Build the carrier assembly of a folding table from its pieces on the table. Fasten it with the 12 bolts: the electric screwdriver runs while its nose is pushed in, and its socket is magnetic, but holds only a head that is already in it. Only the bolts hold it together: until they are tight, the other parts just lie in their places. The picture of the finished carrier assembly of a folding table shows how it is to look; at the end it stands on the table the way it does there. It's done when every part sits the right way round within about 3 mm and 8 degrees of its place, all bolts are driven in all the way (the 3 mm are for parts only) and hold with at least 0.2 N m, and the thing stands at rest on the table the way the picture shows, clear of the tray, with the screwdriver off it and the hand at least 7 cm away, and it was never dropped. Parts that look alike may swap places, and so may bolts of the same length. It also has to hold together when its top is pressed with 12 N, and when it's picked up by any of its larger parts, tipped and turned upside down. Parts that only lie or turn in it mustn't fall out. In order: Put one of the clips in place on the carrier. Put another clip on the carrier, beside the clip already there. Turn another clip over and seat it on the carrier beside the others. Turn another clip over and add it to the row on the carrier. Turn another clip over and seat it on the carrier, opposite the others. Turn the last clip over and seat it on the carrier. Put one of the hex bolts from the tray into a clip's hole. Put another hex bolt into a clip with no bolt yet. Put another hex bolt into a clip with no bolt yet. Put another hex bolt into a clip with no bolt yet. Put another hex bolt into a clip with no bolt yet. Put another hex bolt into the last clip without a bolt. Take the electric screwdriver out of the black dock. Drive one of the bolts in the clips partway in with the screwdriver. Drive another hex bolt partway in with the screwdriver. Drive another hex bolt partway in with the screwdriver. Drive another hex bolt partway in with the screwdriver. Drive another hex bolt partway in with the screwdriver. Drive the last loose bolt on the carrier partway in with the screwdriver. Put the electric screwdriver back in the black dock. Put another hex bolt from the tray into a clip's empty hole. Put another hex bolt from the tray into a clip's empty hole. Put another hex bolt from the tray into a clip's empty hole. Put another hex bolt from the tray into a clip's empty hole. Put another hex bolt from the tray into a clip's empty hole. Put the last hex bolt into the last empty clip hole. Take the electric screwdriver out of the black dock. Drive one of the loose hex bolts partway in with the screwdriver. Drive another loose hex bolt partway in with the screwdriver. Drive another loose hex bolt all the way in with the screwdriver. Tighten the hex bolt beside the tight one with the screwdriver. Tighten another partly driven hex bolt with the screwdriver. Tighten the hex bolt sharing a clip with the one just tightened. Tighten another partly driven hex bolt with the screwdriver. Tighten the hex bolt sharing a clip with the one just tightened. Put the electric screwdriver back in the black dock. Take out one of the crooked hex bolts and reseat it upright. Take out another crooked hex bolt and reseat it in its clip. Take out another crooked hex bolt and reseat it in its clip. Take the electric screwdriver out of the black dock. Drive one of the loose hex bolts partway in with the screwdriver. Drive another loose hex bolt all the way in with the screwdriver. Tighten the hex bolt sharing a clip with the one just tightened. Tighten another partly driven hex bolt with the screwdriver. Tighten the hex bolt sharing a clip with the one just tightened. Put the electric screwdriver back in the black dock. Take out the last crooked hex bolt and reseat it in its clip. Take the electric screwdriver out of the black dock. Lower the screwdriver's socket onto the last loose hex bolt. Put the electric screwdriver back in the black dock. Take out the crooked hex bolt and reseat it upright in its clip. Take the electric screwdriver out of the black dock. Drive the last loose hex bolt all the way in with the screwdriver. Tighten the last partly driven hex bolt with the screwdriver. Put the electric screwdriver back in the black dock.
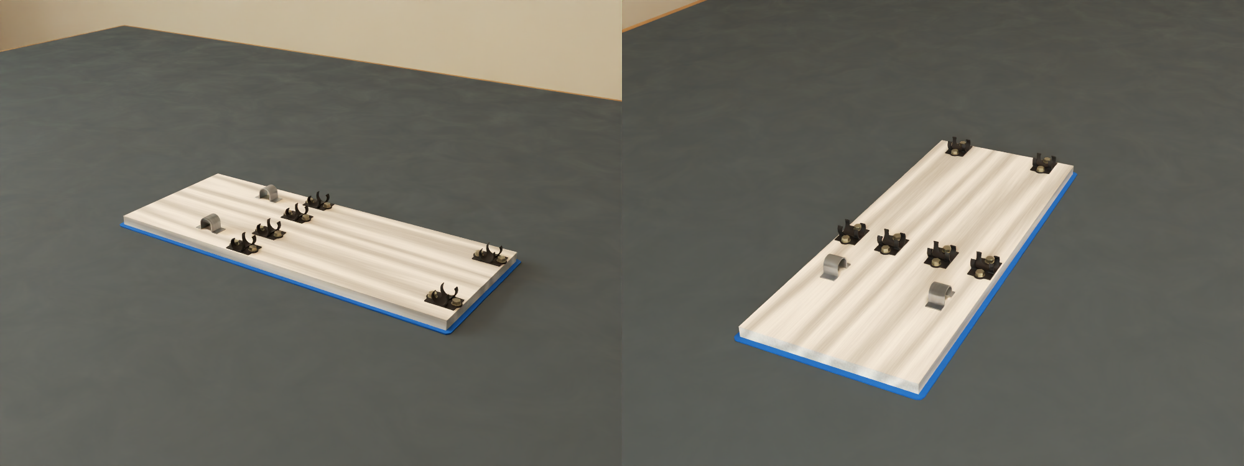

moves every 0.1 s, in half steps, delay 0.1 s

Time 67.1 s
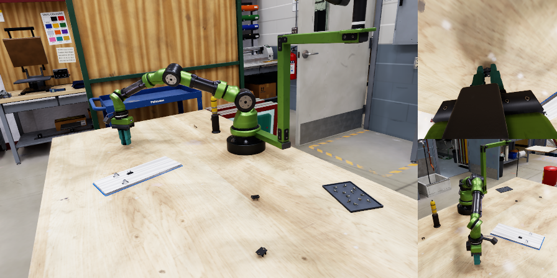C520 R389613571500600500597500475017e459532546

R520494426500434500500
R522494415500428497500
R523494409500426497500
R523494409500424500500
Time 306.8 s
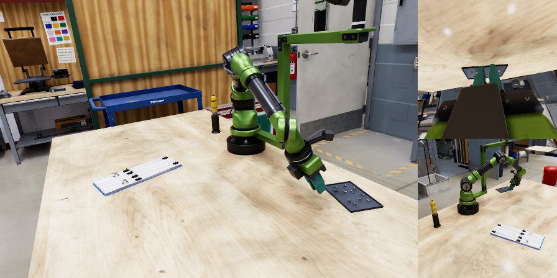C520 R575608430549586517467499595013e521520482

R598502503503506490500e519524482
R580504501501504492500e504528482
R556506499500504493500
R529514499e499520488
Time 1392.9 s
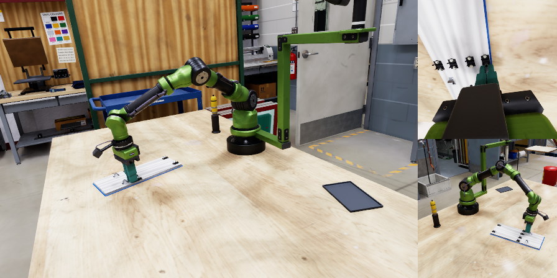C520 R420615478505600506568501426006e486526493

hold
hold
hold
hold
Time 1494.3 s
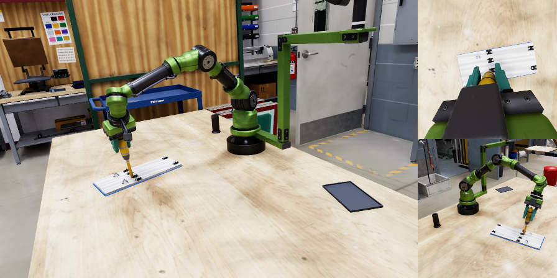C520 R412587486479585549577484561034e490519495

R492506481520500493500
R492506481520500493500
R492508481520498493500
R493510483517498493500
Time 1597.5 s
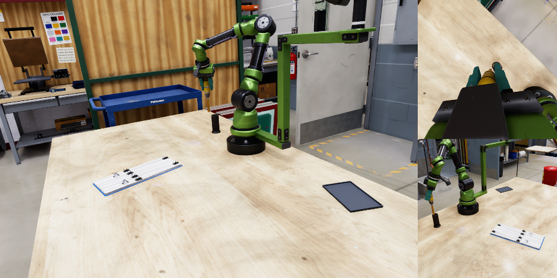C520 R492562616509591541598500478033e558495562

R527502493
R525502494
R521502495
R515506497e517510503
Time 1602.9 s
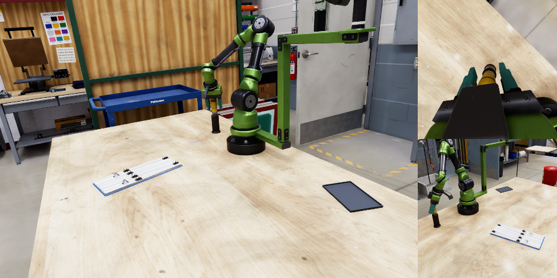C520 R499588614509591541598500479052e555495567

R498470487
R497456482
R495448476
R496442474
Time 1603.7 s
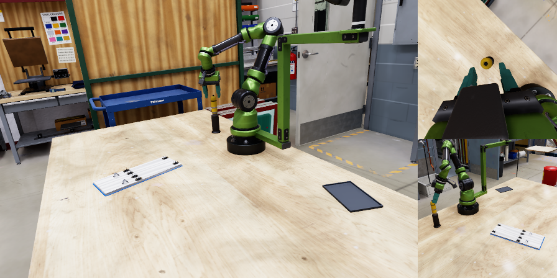C520 R497568605509591541598500478052e565498562

R498480497
R497480500
R492476496500502500500
R479488485500508500500
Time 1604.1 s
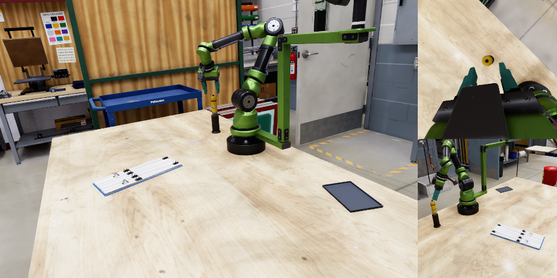C520 R496564604509591541598500478052e565498562

R462506475500512500500
R443520462500518500500
R430528452498522501466
R424532446498524501500
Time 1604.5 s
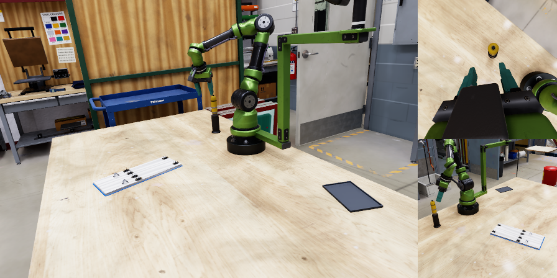C520 R485567597514591539594500466052e550491560

R423534445498524501500
R425534443497522502500
R428532441497522502500
R431532439497522502500
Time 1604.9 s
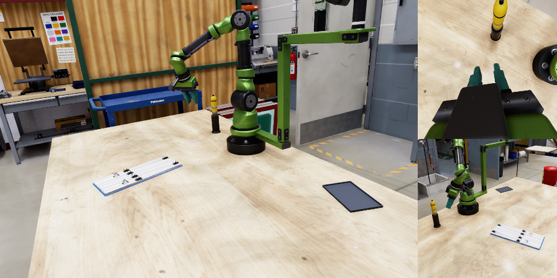C520 R469574585521591535587499450018e525487548

R432532436496520505500
R434532432495518506500
R437532427494518505500
R442532423494516505500e442522451
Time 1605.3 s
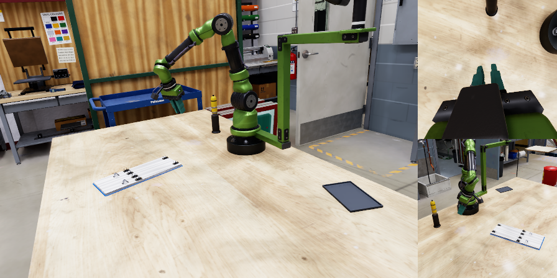C520 R455581570523593529579500438018e508490536

R445530421495514506500
R450530418493514507500
R452532414492512506500
R457532410491510509500
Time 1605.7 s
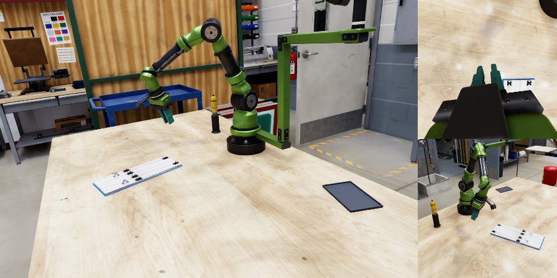C520 R444588553522595523572500430018e499496527

R462530407491510509500
R467530403491508509500
R470530401490508510500
R472530397491506511500
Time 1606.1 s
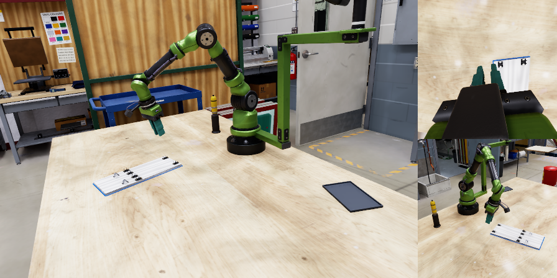C520 R437594532517597515567500426018e495500520

R474530396491504511500
R477530393489504513500
R480530391489504513500
R482530390489502513500
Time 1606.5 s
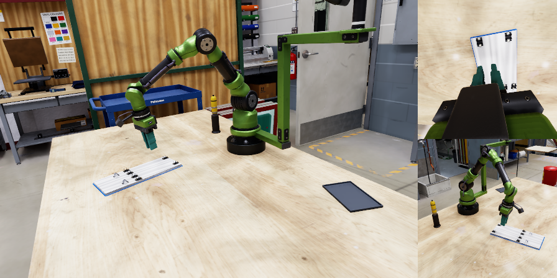C520 R432601509509599508565500424018e494504512

R481530392489502513500
R486526406490502510500
R491522423491500509500
R494520450495500506500
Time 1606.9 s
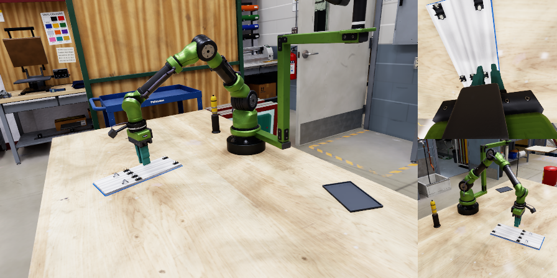C520 R429607489502600502564500423018e493509504

R495520476496500505500
R497518492
R499514498
R500508500
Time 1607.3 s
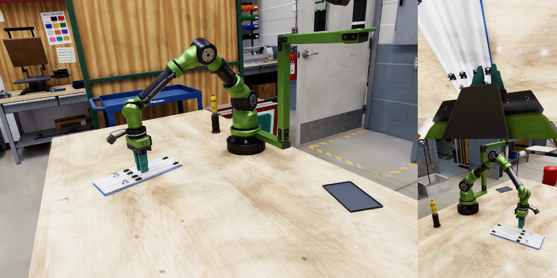C520 R429610485500600500564500423018e492511502

hold
hold
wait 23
R496500498
R489502491
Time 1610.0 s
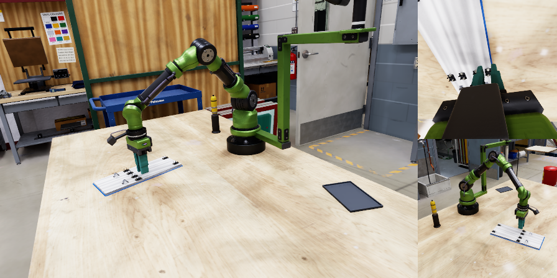C520 R429611485500600500564500423018e492511502

R478504484
R470506479
R466506477
R472506478
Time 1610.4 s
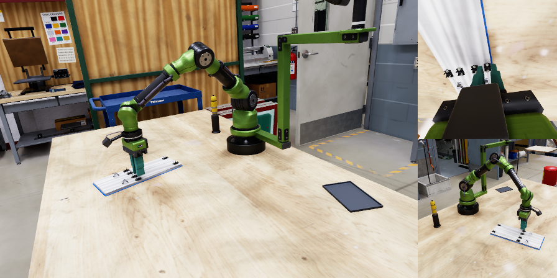C520 R424612482500600500564500423018e488516500

R481506484
R490506493
R496508498
R500510500
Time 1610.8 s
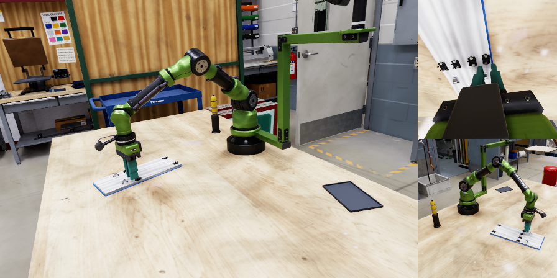C520 R420613479500600500564500423018e486519499

R500508500
hold
hold
R500500500
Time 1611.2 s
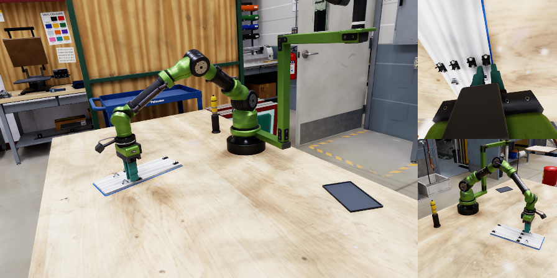C520 R420614479500600500564500423018e486520499

hold
hold
Re503506490
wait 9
R500500500500498500500
R500504500
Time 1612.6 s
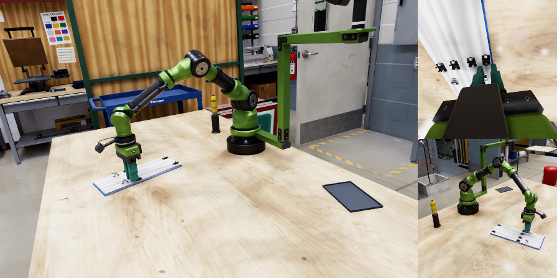C520 R420614479500600500564500423018e486520498

R500506500
R500508500
R500506500
R500504500
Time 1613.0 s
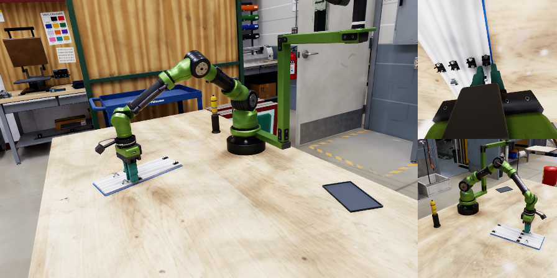C520 R420616479500600500565500424018e486521497

hold
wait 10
R500500500500500500497
R500500500500500500509
hold
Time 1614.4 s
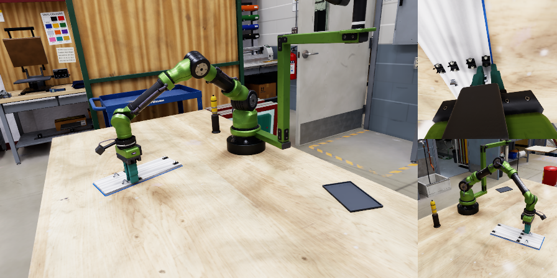C520 R420616479500600500565500424018e486521497

R500500500500500500497
hold
hold
hold
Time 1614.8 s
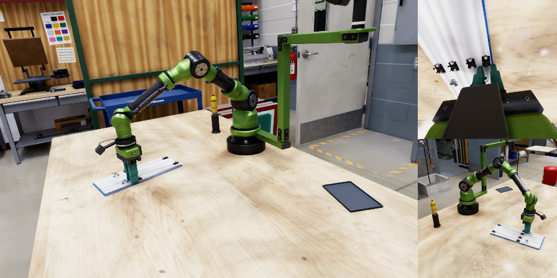C520 R420616479500600500565500424013e486521497

R500500500500500500497
hold
R500500500500500500497
hold
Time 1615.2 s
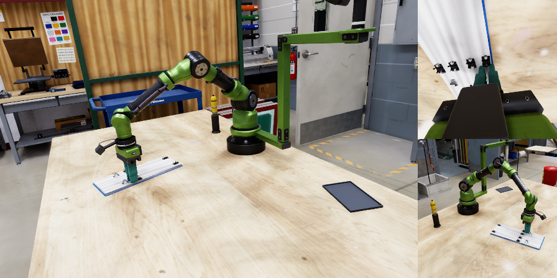C520 R420616479500600500565500424007e486521497

hold
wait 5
R500500500500500500497
hold
hold
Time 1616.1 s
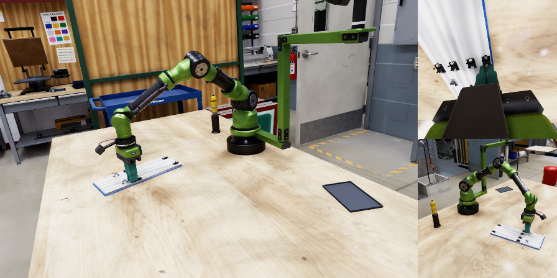C520 R420616479500600500565500424007e486521497

hold
hold
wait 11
R500498500502500499500
R500496500503500498500
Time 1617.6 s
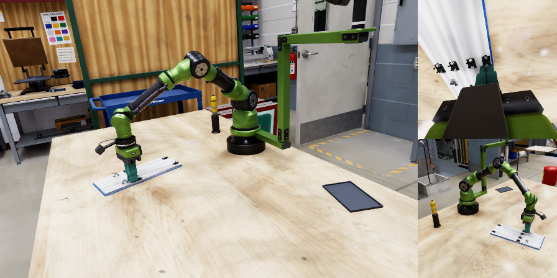C520 R420616479500600500564500424006e486521497

R500494500503500498500
R500494500502500496500
R500494500
R500494500502500496500
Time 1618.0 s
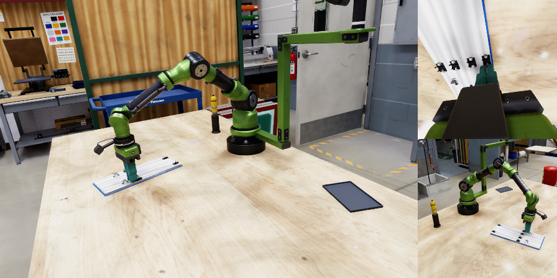C520 R420615479502600502565500424006e485522497

R500494500
R500496500502500499500
hold
hold
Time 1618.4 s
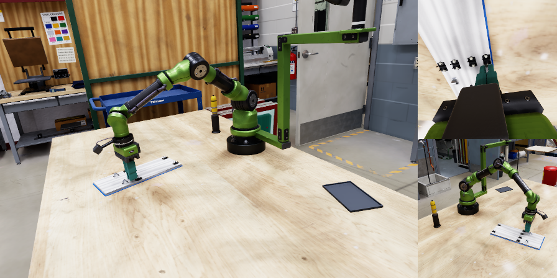C520 R420614479504600503565500424006e485522497

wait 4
Re505506489
hold
R500500500
hold
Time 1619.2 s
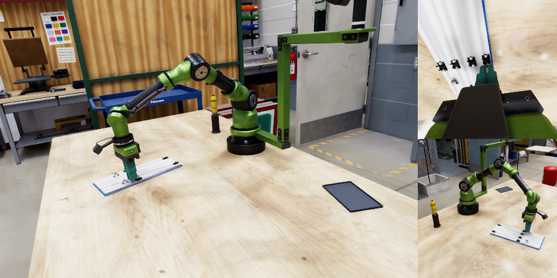C520 R420614479504600503565500424006e486523496

hold
R500498500
R502494496
R507490490
R516490481497500502500
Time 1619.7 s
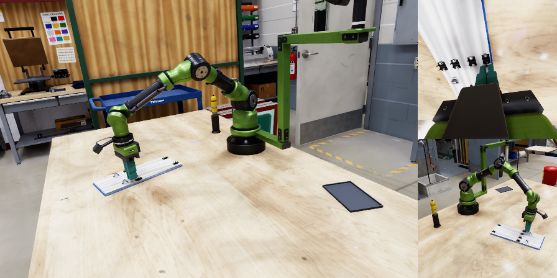C520 R421613478504600503565500424006e486522496

R527490468496502505500
R527490466496502505500
R520494473498502504500
R509498486
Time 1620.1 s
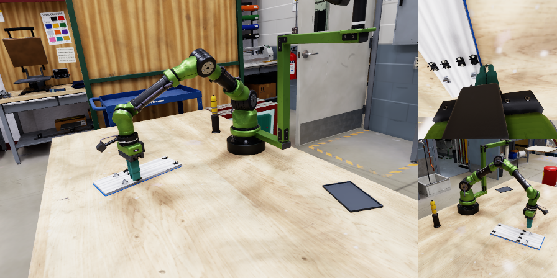C520 R426611472500600501564500423006e492519494

R504500495498500501500
hold
hold
hold
hold
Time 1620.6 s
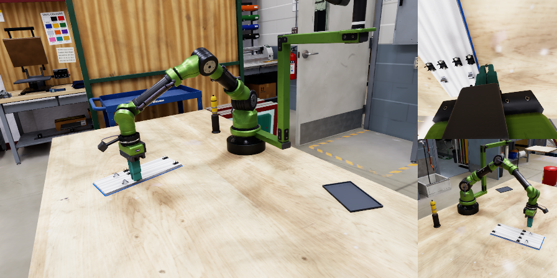C520 R426611471500600500564500423006e492519494

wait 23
R500496500
R500490500
R502478499
R505466496500498500500
R515466489500488500500
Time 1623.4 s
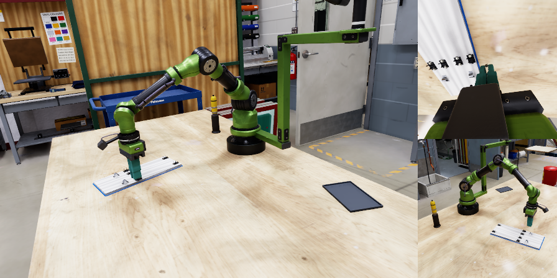C520 R426608471500600500564500423006e494517495

R528480480500476500500
R550494466500460500500
R570502454498444501500
R586506445497432500500
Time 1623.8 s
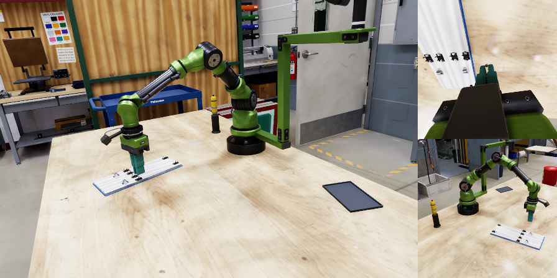C520 R434604466499600500579500439006e500512496

R594506442497428500500
R597506442496428501500
R596506445496428501500
R596504448496430501500
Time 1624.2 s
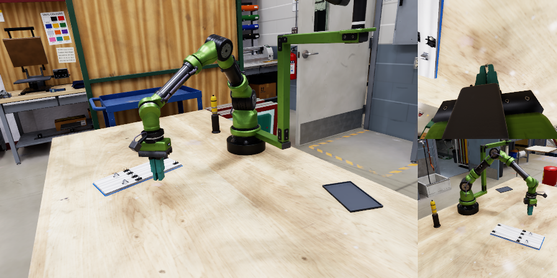C520 R452605455500600497598500481006e506508496

R599504449494434499500
R599504453492436499500
R599504456489438495500
R598506461490442493500
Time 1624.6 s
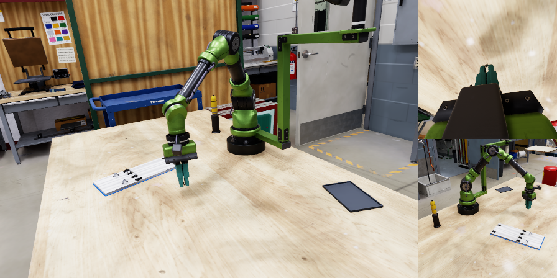C520 R475606443503600492593500537006e513504498

R597506464490444493500
R597506467489448491500
R598504471489452488500
R598504476488454487500
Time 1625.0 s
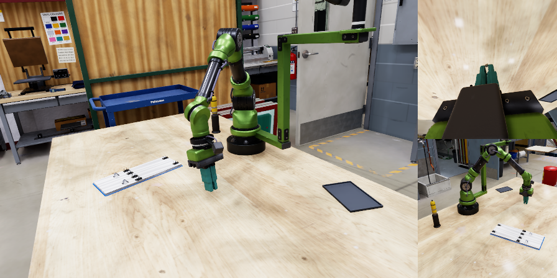C520 R496607435513598487571500571006e515503499

R600504477487458482500
R599504480488462479500
R597504484488466479500
R598504489489468478500
